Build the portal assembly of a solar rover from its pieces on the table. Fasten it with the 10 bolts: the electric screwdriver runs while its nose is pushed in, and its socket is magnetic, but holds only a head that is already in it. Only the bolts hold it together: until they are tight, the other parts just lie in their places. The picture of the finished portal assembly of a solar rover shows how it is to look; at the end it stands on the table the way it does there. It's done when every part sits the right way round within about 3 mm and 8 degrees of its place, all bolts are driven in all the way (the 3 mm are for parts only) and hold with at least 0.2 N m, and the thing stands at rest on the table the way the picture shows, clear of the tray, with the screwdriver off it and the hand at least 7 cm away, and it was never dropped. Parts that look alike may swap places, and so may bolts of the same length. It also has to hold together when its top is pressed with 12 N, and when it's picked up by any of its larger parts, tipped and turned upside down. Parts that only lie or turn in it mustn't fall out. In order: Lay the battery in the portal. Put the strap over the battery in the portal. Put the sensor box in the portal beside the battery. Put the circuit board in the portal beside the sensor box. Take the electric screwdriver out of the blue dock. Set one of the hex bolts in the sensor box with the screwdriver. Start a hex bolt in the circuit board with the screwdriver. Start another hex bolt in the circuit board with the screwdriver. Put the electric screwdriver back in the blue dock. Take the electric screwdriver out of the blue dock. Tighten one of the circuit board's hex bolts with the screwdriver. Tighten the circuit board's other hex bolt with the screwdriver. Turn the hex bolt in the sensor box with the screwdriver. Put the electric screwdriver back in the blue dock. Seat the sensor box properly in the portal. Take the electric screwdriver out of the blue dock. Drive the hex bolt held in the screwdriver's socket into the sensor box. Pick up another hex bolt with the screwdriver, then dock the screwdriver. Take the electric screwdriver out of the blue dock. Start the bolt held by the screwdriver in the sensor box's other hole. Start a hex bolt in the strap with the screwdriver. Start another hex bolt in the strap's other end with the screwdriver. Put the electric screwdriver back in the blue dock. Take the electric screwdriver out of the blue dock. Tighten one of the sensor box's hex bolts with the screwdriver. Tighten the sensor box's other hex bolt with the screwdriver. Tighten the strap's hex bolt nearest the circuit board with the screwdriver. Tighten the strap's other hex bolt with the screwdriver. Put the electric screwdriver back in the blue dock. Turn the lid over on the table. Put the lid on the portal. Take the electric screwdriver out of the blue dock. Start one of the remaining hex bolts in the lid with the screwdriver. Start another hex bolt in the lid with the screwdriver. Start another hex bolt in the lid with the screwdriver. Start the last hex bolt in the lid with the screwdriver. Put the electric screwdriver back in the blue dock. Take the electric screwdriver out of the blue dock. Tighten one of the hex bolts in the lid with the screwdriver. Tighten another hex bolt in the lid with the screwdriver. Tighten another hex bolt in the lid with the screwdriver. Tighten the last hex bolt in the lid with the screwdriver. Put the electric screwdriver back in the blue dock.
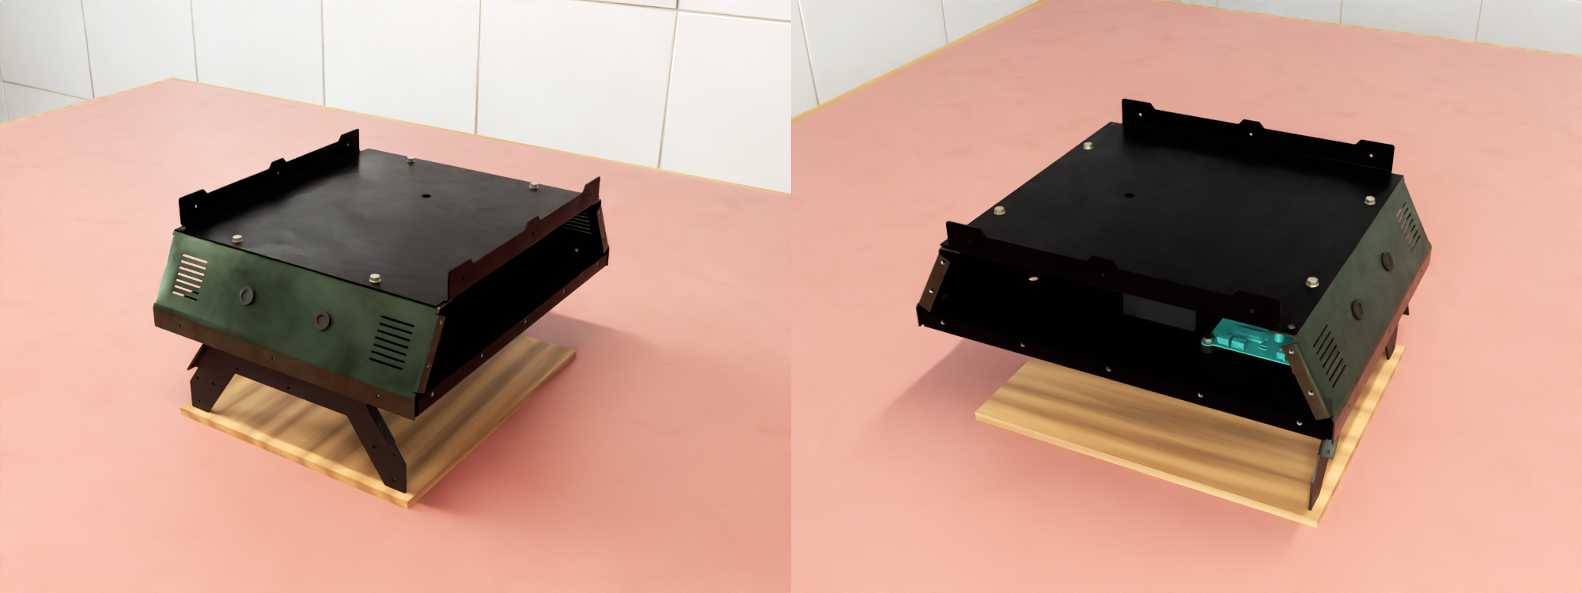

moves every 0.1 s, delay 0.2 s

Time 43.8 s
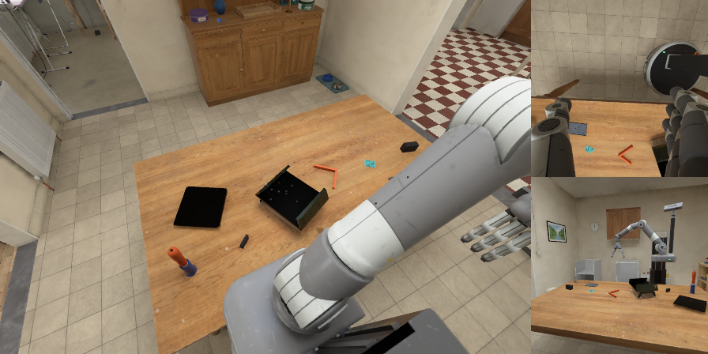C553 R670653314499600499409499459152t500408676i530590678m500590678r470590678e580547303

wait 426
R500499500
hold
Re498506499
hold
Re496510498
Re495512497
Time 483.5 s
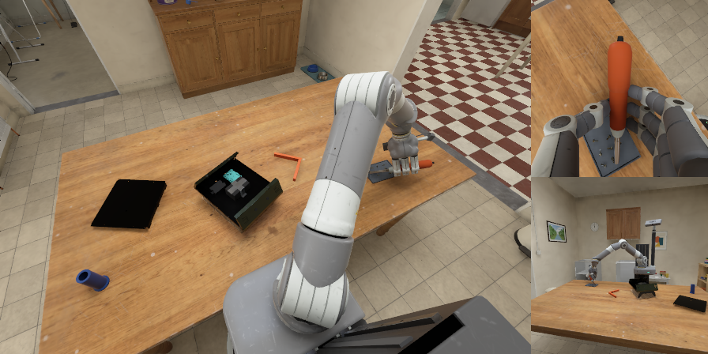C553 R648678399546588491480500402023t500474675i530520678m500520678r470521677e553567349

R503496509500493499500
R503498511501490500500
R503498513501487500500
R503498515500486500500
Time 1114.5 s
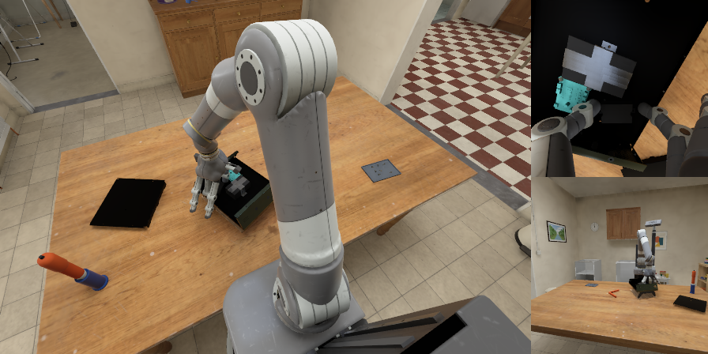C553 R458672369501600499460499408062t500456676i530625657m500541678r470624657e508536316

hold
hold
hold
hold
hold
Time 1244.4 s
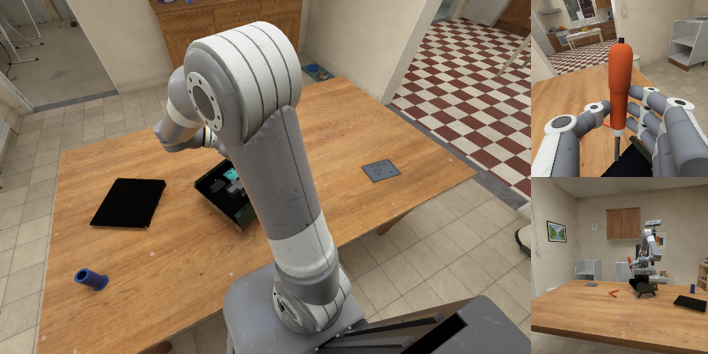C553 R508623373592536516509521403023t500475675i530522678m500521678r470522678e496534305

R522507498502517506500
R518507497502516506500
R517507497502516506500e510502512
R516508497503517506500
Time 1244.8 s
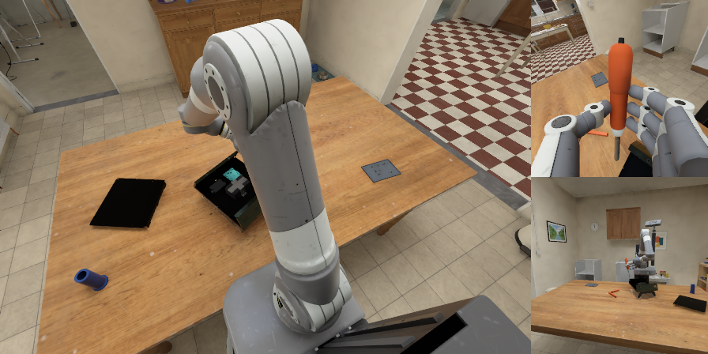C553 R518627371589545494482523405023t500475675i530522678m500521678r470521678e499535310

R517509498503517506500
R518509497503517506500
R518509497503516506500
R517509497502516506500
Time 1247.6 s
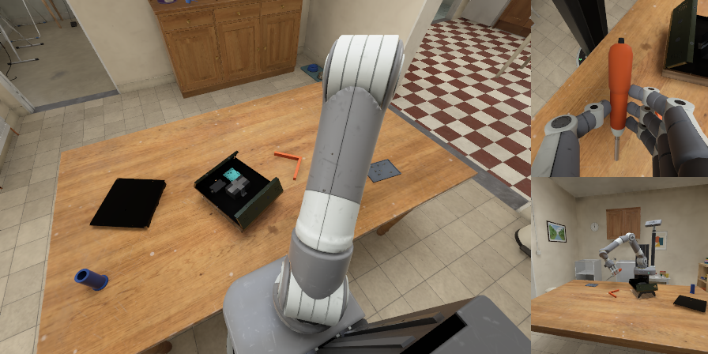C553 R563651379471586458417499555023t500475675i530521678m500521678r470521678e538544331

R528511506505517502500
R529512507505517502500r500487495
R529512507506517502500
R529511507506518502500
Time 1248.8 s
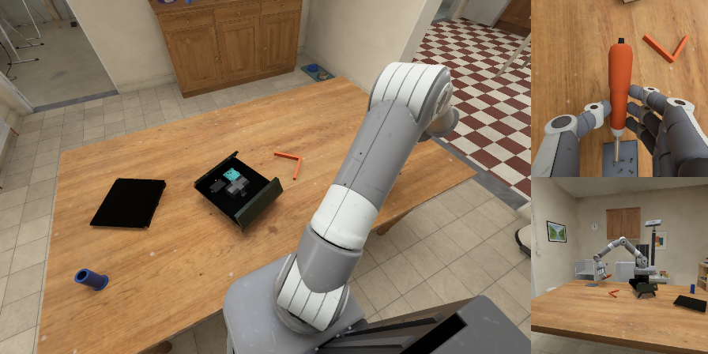C553 R597668388450586507475478594022t500475675i530521678m500521678r470521678e563556334

R500507500
hold
hold
hold
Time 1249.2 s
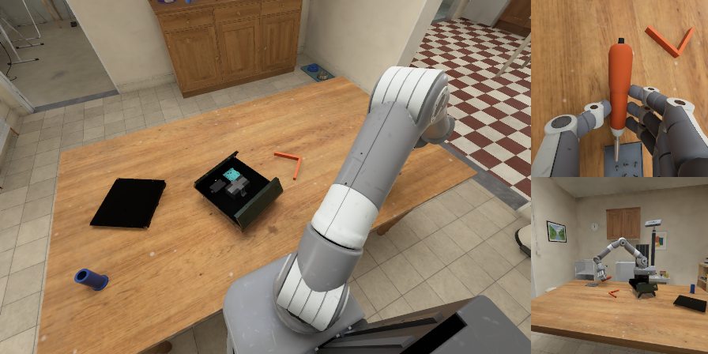C553 R598673389450586508476478594022t500475675i530521678m500521678r470521678e564558336

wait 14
R500499499500500501500
hold
hold
hold
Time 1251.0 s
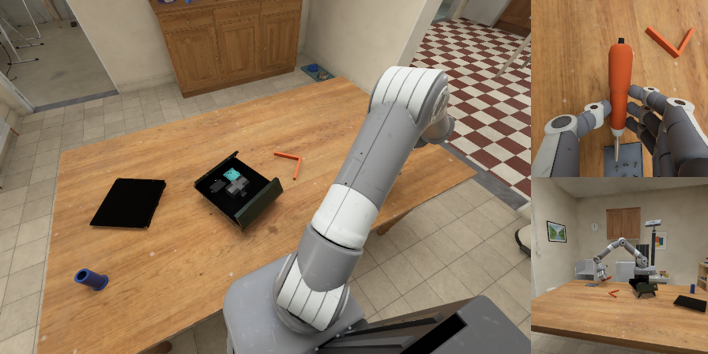C553 R598673388450586508476477594022t500475675i530521678m500521678r470521678e564558335

hold
hold
hold
hold
hold
hold
hold
hold
hold
hold
hold
hold
hold
hold
hold
hold
Rr500487496
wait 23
R501499500502502501500
R502499500505503502500
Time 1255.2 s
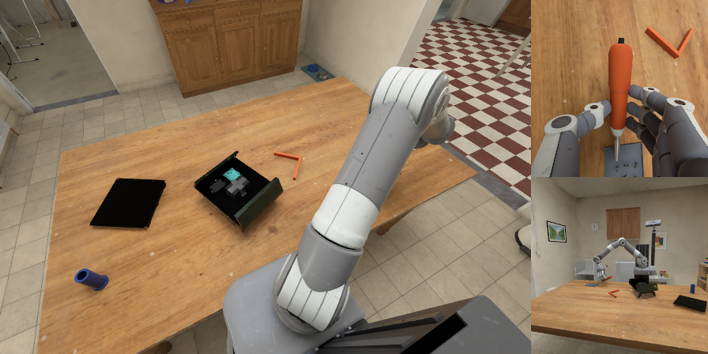C553 R598673388450586508476477594022t500475675i530521678m500521678r470521678e565558335

R504499499508505503500e506498494
R505500499510506505500
R505501499512507506500
R506501499514508506500
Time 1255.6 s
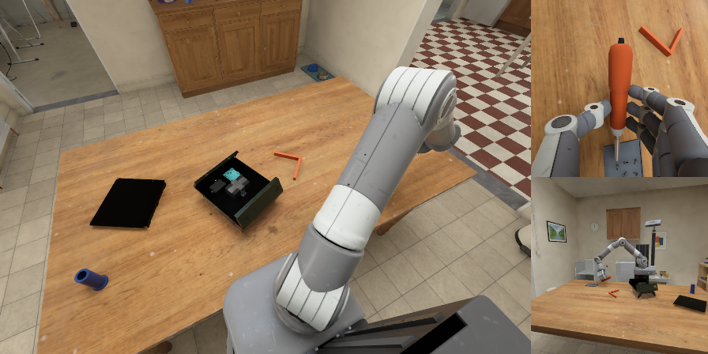C553 R599673389447583518482468593022t500475675i530521678m500521678r470521678e566558334

R506500499513507505500
R504500500510506504500
R504503501506504503500
R505505501503502502500
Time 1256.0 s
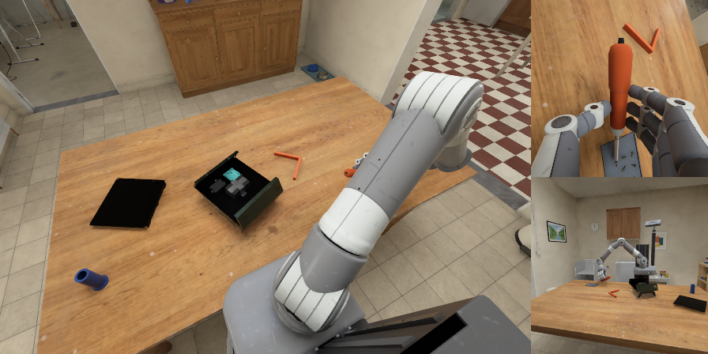C553 R601673389444573539495450587022t500475675i530521677m500521678r470521678e573557328

R507504502
R507501503
R507500503r500487495
R508500503
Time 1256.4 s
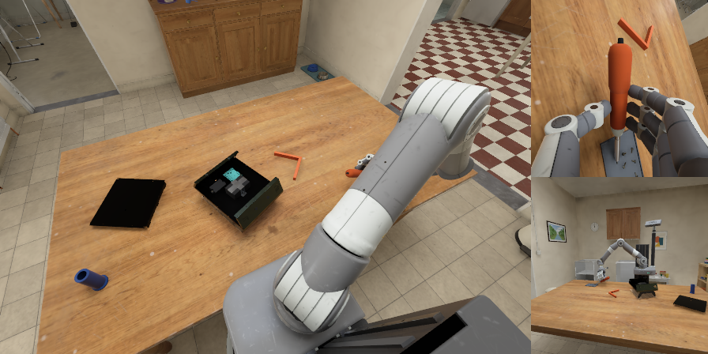C553 R604675390443570544499446584022t500475675i530521677m500521678r470521678e577560327

R508500503
R508500503
R507499503
R507499503
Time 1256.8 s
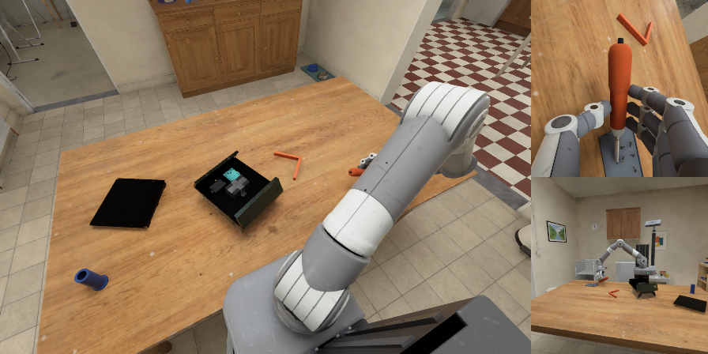C553 R607675391443570543498446584022t500475675i530521677m500521678r470521678e578562328

R507499503
R507500504
R508500504
R508499503
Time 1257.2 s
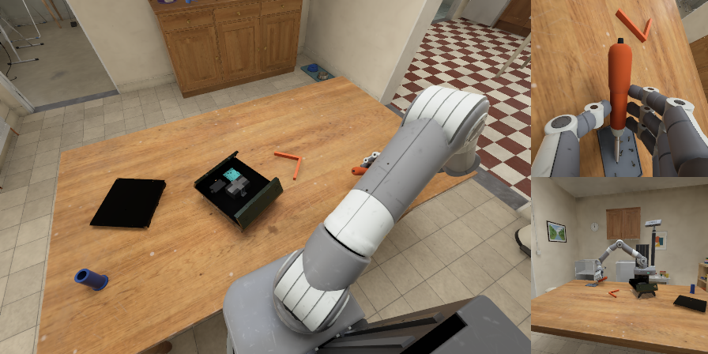C553 R610675393443570543498446584022t500475675i530521677m500521678r470521678e580564328

R508499503
R507500503
R508499504
R508498503
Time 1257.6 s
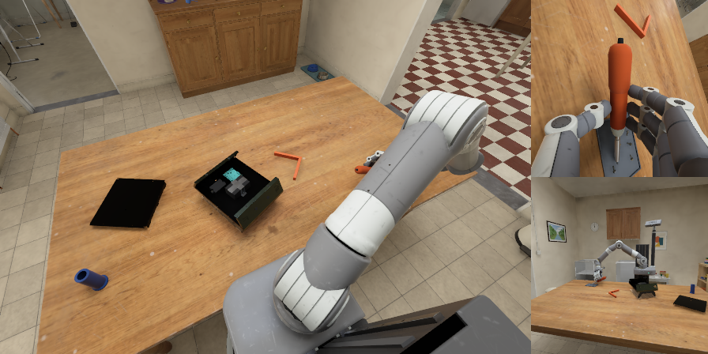C553 R614675395443570543498446584022t500475675i530521677m500521678r470521678e582566329

R508498503
R508499504t500523491
R509499504
R508499503
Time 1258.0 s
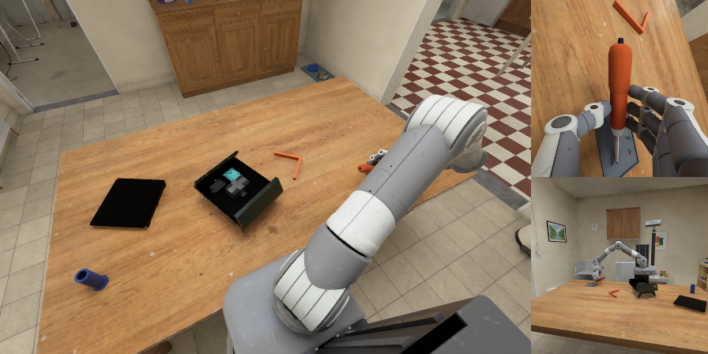C553 R618675396443570543499446584022t500475675i530521677m500521678r470521678e584569329

R508500503
R508500504
R507499504500501500500
R506499504500502501500
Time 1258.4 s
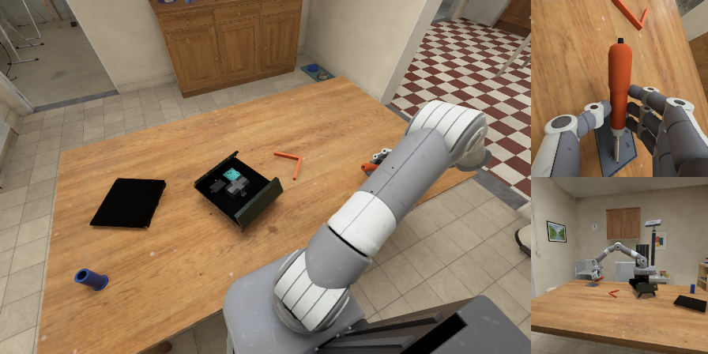C553 R621675398443570543499447584022t500475675i530521677m500521678r470521678e586572330

R505500503500502501500
R505501502
hold
Rr500487496
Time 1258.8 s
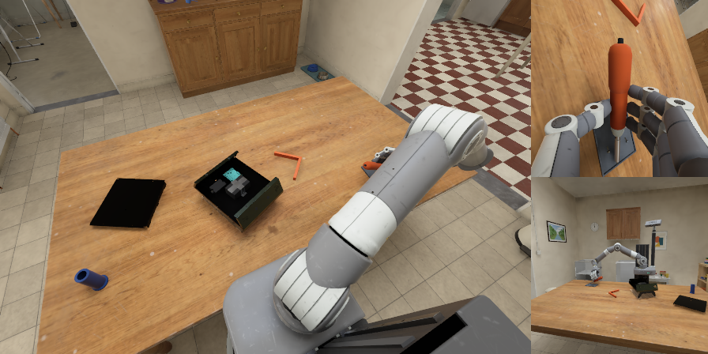C553 R624675400444570544501446584022t500475675i530521677m500521678r470521678e588574330

hold
hold
R500498499
R497496498
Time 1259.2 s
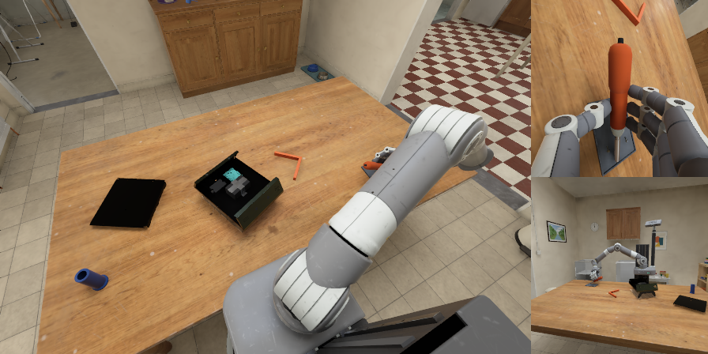C553 R624675400444570545501446584022t500475675i530521677m500521678r470521678e588575330

R493494499
R489492501
R491493505
R495496508
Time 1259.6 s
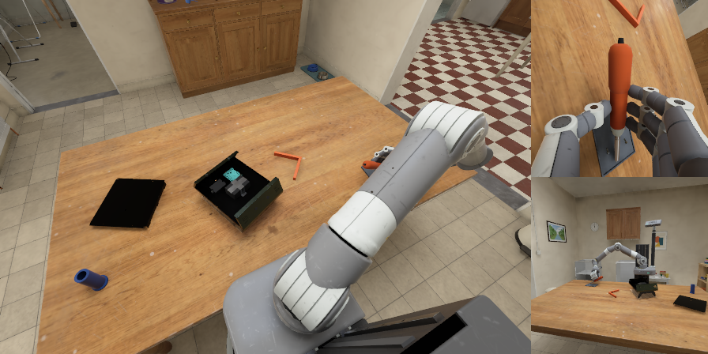C553 R622674399444570545501446584022t500475675i530521677m500521678r470521678e587573330

R497499506
hold
R500499499
hold
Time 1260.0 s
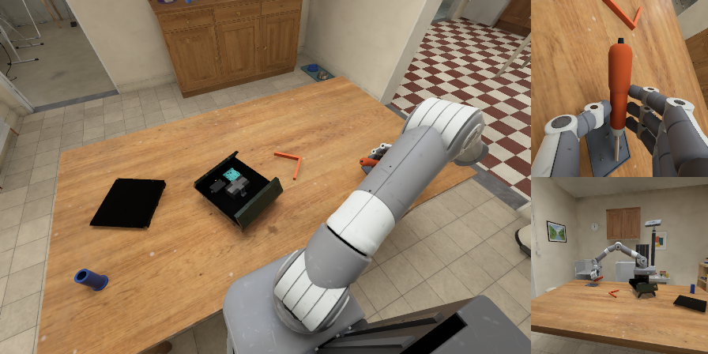C553 R619673402444570544501447585022t500475675i530521677m500521678r470521678e585571331

hold
hold
hold
hold
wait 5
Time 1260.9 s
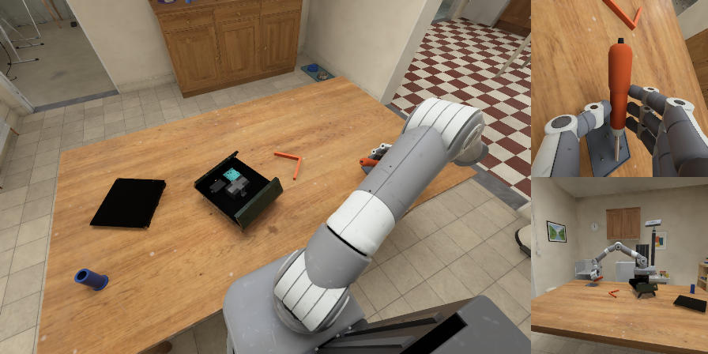C553 R620673402444570545501447585022t500475675i530521677m500521678r470521678e585571331

hold
hold
hold
hold
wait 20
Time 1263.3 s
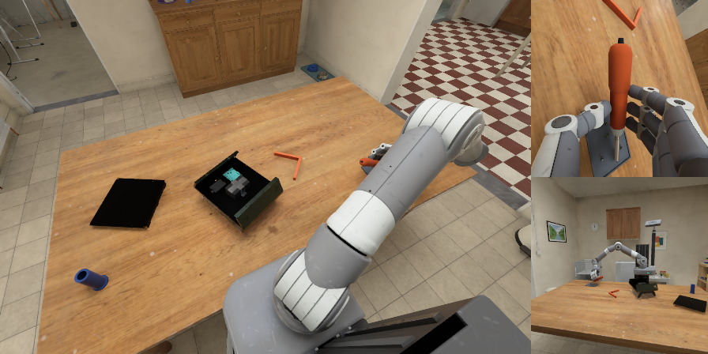C553 R620673402444570545501447585022t500475675i530521677m500521678r470521678e585571331

hold
hold
hold
hold
Rm500487496
hold
hold
Rm500487495
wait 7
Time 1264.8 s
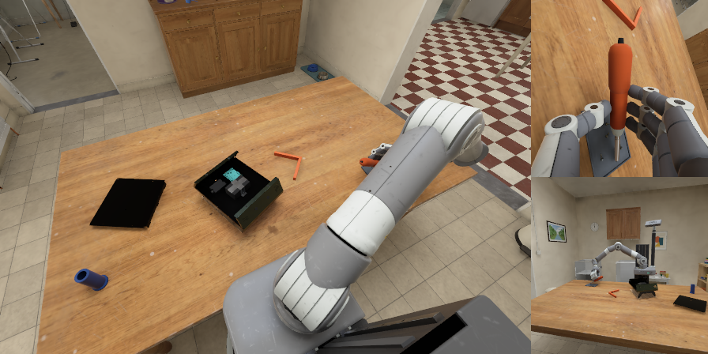C553 R620673402444570545501447585022t500475675i530521677m500521678r470521678e585571331

hold
hold
hold
hold
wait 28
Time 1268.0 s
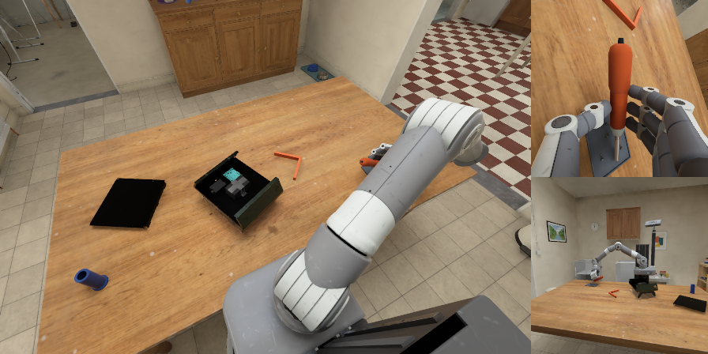C553 R620673402444570545501447585022t500475675i530521677m500521678r470521678e585571331

hold
hold
hold
hold
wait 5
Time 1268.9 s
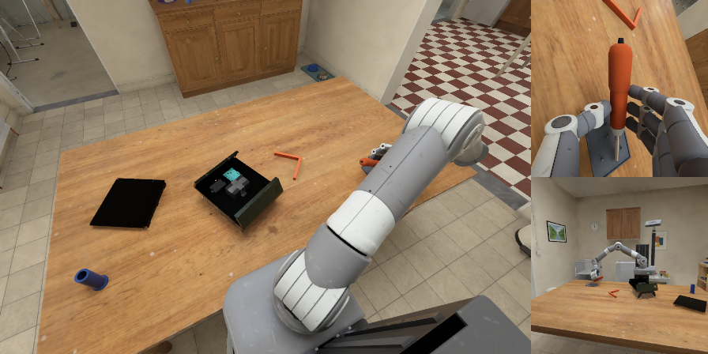C553 R620673402444570545501447585022t500475675i530521677m500521678r470521678e585571331

hold
hold
hold
hold
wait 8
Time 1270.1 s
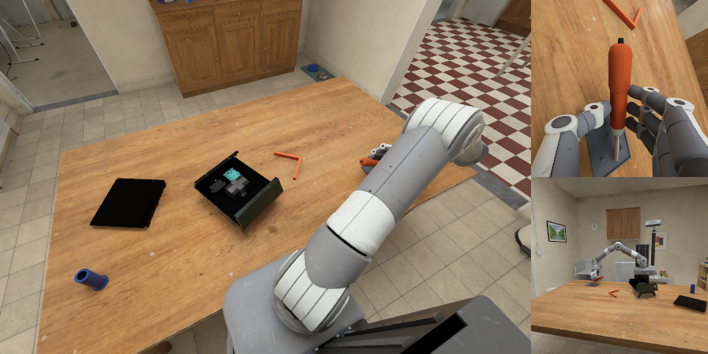C553 R620673402444570545501447585022t500475675i530521677m500521678r470521678e585571331

hold
hold
hold
hold
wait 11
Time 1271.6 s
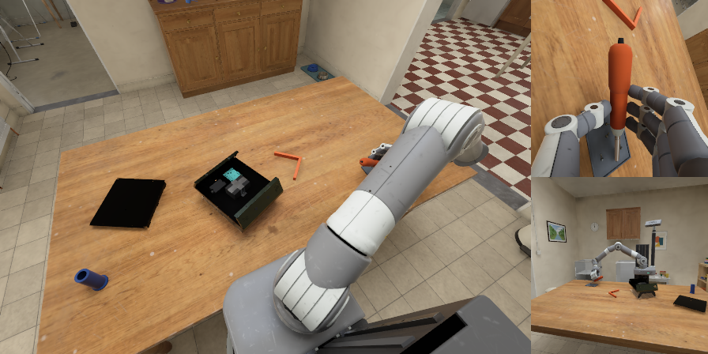C553 R620673402444570545501447585022t500475675i530521677m500521678r470521678e585571331

hold
hold
hold
hold
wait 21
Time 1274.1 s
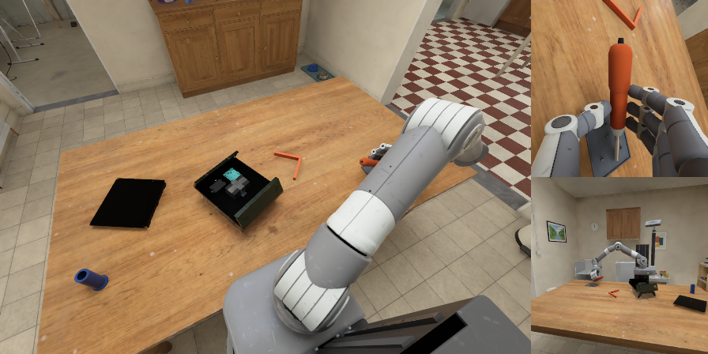C553 R620673402444570545501447585022t500475675i530521677m500521678r470521678e585571331

hold
hold
hold
hold
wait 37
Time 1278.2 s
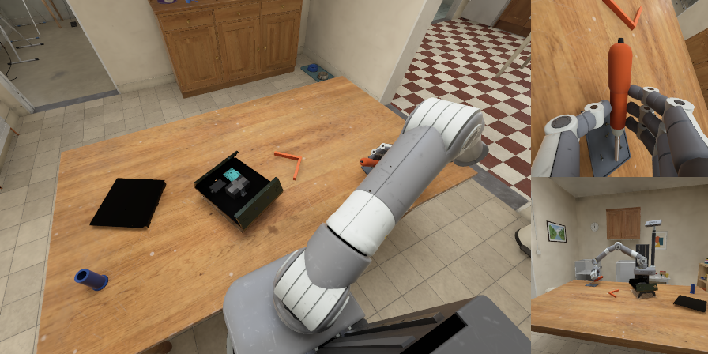C553 R620673402444570545501447585022t500475675i530521677m500521678r470521678e585571331

hold
hold
hold
hold
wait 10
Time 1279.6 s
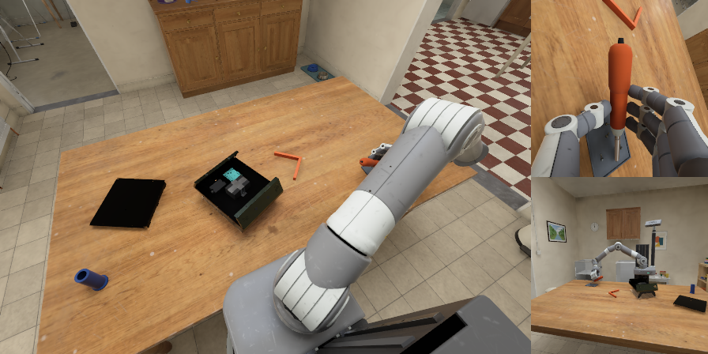C553 R620673402444570545501447585022t500475675i530521677m500521678r470521678e585571331

hold
hold
hold
hold
Ri500489496
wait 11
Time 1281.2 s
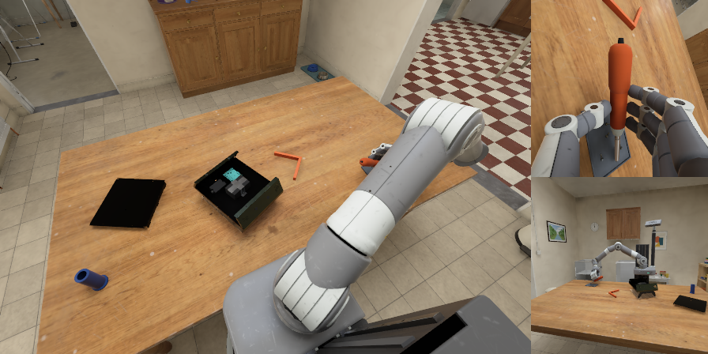C553 R620673402444570545501447585022t500475675i530521677m500521678r470521678e585571331

hold
hold
hold
hold
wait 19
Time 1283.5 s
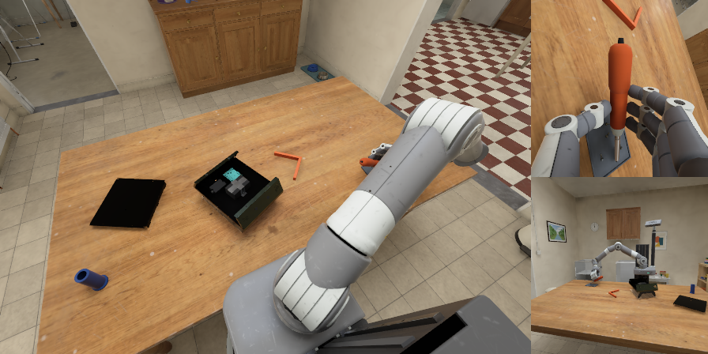C553 R620673402444570545501447585022t500475675i530521677m500521678r470521678e585571331

hold
hold
hold
hold
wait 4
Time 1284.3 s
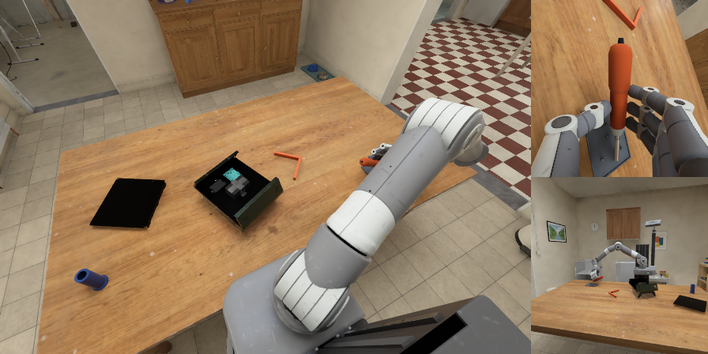C553 R620673402444570545501447585022t500475675i530521677m500521678r470521678e585571331

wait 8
R500493500
R500484500e494492500
R494476497500499500500
R486472495500497501500
R476472490499495503500
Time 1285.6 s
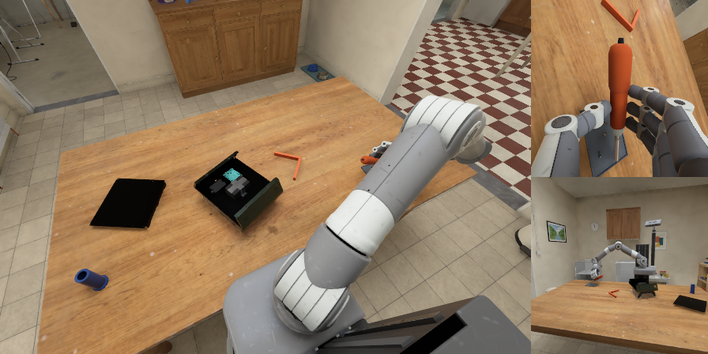C553 R619669402444570545501447585022t500475675i530521677m500521678r470521678e584570331

R466473486497493504500
R461474484497492505500
R460475484497491505500
R461475483497491505500
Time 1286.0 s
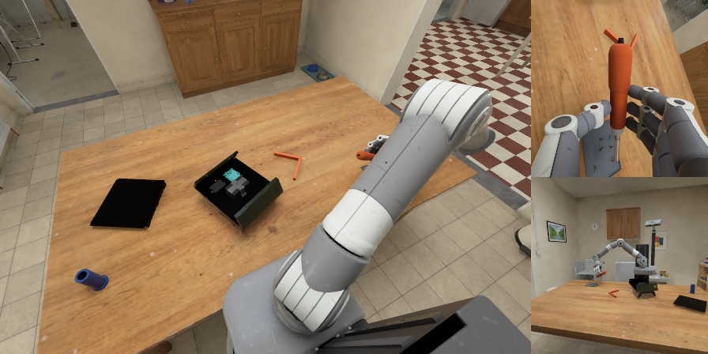C553 R607657397438568538496448586022t500475675i530521677m500521678r470521678e577560327

R460474483497491506500
R460474482497490506500
R460476483496490505500
R458479483496491505500
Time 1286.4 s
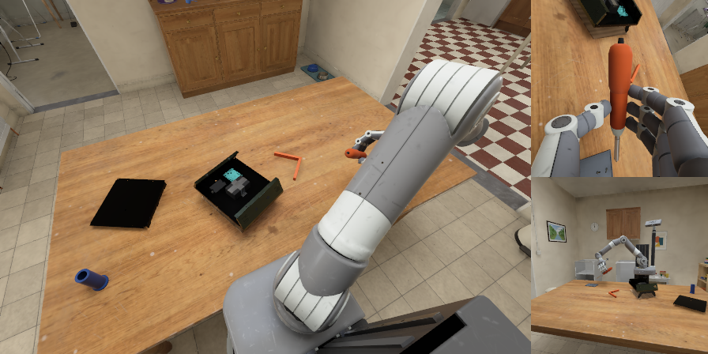C553 R589646389429565527488451586022t500475675i530521677m500521678r470521678e570550322

R455482483496491505500e480487493
R455485482496490505500
R455486482495490505500
R456487482495490505500
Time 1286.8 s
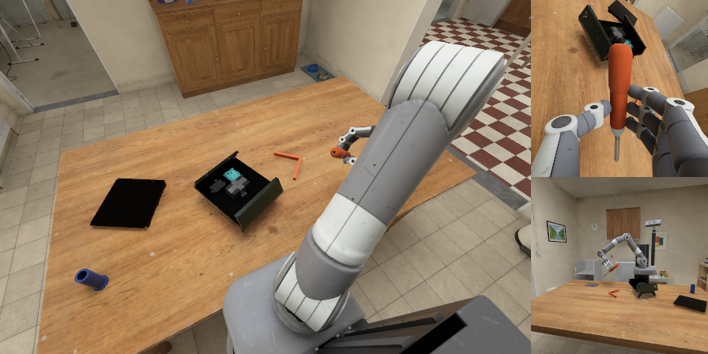C553 R570637381422562514479454587022t500475675i530521677m500521678r470521678e561542317

R456489483495490505500
R455490484495490505500
R453490483495490505500
R452490482495490504500
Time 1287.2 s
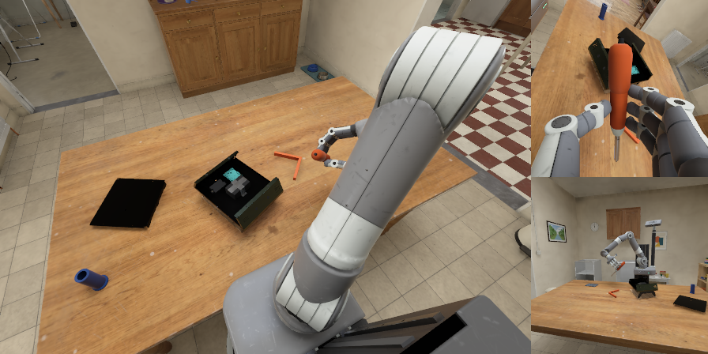C553 R550632373418557498470459586022t500475675i530521677m500521678r470521678e553537313

R452491481495490503500
R452491481495490504500
R453491482494490504500
R453491482494490503500
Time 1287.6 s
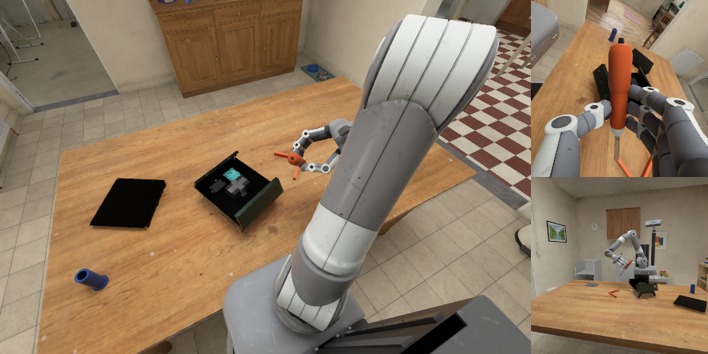C553 R529628364416552483459463583022t500475675i530521677m500521678r470521678e545533309

R452492482494490503500m500487495
R453493480494491503500
R455493479495491503500
R455492480495490503500
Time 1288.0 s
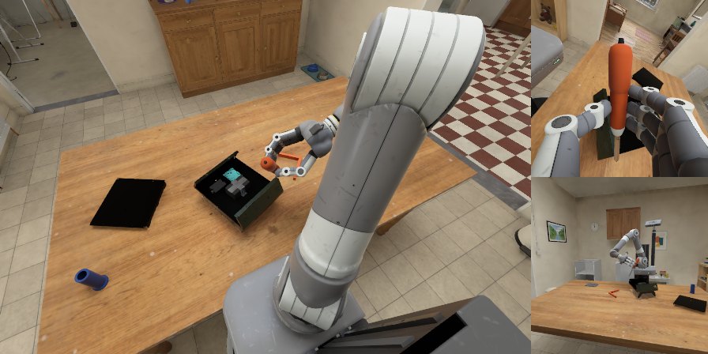C553 R508624356418546466448468579022t500475675i530521677m500520678r470521678e539531307

R455492482494490502500
R455493482494491502500
R455492480494491502500
R454491479494491501500
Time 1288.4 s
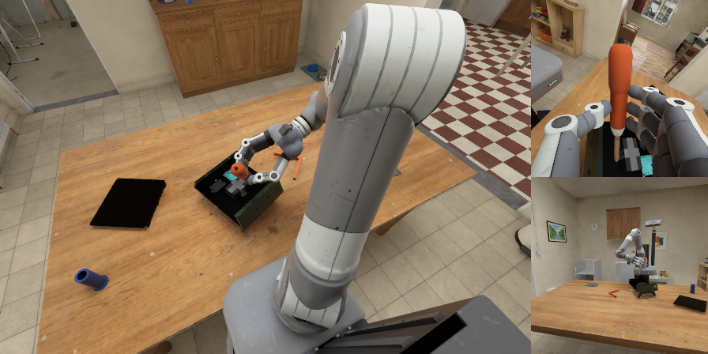C553 R487621347423540450438473573022t500475675i530521677m500520678r470521678e533530305

R453492481494491501500
R453492481494491501500
R454492481494491502500
R454492481494492502500
